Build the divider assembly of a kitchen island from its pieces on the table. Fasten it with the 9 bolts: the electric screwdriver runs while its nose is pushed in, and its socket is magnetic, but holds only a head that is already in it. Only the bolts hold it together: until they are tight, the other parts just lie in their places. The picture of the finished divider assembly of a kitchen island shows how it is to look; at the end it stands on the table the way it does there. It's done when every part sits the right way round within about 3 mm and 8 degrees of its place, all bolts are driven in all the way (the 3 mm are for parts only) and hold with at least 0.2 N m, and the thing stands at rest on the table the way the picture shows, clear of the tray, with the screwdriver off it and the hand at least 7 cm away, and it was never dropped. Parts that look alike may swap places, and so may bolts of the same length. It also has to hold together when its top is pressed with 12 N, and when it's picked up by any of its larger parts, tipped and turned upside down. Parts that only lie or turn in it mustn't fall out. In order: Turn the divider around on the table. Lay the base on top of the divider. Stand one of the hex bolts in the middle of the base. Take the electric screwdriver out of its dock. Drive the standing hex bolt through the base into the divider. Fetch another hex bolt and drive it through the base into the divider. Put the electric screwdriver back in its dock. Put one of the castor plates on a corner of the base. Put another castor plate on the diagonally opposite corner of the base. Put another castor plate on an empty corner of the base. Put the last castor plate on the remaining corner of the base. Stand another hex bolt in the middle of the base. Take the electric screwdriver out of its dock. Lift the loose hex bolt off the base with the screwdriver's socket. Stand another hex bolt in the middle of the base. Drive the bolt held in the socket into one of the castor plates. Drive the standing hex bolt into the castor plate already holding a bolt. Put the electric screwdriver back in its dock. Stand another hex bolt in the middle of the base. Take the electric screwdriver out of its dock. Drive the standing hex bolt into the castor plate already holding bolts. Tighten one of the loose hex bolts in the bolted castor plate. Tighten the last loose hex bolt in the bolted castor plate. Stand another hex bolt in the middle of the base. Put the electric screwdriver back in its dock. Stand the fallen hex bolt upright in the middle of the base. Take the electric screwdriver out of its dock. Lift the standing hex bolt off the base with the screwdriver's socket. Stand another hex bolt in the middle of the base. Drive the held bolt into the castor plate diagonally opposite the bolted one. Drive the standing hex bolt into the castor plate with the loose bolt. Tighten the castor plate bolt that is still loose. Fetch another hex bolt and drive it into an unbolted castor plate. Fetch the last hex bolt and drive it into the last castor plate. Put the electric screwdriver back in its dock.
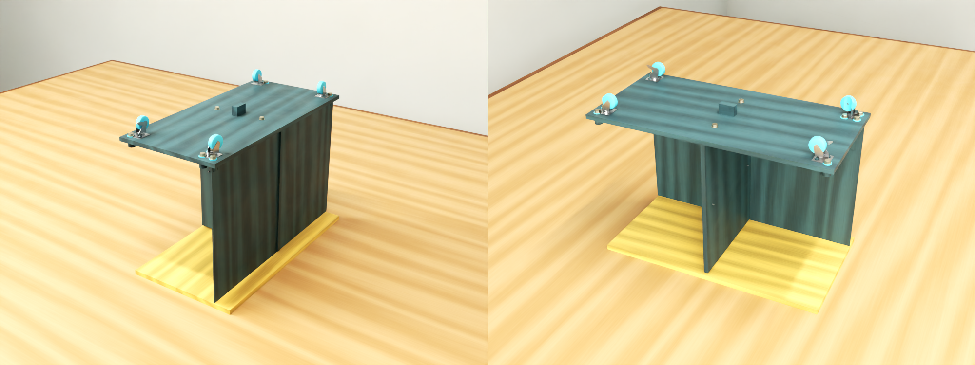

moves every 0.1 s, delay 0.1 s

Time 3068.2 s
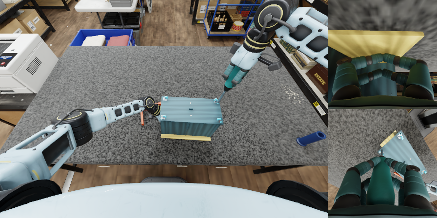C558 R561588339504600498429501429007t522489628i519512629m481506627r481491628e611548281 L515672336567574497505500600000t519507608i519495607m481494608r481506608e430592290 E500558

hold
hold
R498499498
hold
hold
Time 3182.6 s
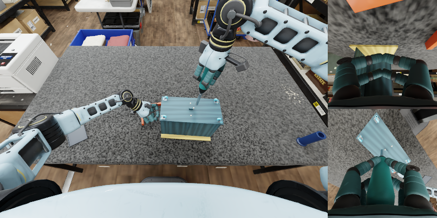C558 R534583332504600498429501429007t522490628i519512629m481505627r481492628e599545293 L493663337568574495507500600000t519506608i519495608m481494608r481505608e412590284 E500558

L547514496
L542512498
L535510499
L527507498
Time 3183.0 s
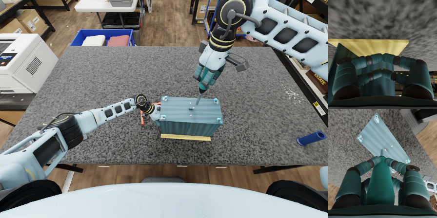C558 R534583332504600498429501429007t522490628i519512629m481505627r481492628e599545293 L508668336567574495507500600000t519506608i519495608m481494608r481505608e423593287 E500558

L517504498
L509501498
hold
hold
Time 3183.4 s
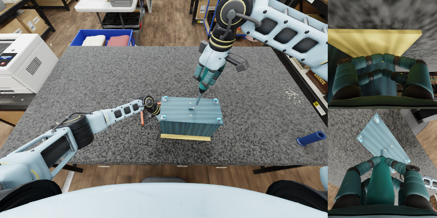C558 R534583332503600498429501429007t522490628i519512629m481505627r481492628e599545293 L515671336567574496507500600000t519506608i519495608m481494608r481505608e430594288 E500558

hold
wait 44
R498499497
R494500494
R491502491
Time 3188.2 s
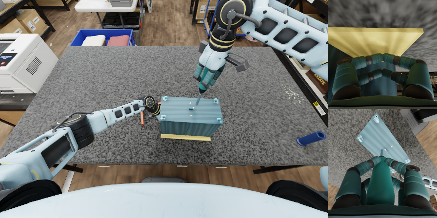C558 R534583332503600498429501429007t522490628i519512629m481505627r481492628e599545292 L515671336567574496507500600000t519506608i519495608m481494608r481505608e430594288 E500558

R491504492
R494505494
R497504496
hold
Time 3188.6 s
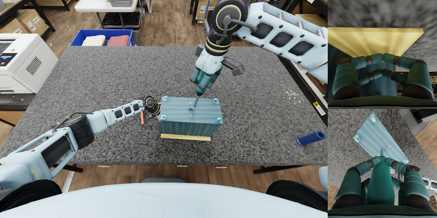C558 R532585330504600498429501429007t522490628i519512629m481505627r481492628e599546293 L515671336567574496507500600000t519506608i519495608m481494608r481505608e430594288 E500558

hold
hold
R499498499
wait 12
R500499498
R500500498
hold
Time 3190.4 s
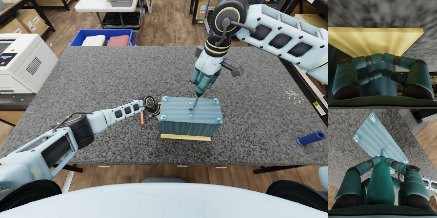C558 R532585330503600498429501429007t522490628i519512629m481505627r481492628e598546293 L515671336567574496507500600000t519506608i519495608m481494608r481505608e430594288 E500558

R499500498
hold
hold
hold
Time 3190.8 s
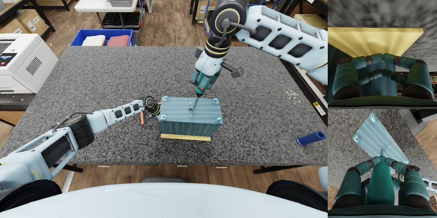C558 R532586330503600498429501429007t522490628i519512629m481505627r481492628e599546293 L515671336567574496507500600000t519506608i519495608m481494608r481505608e430594288 E500558

R500499499
hold
hold
hold
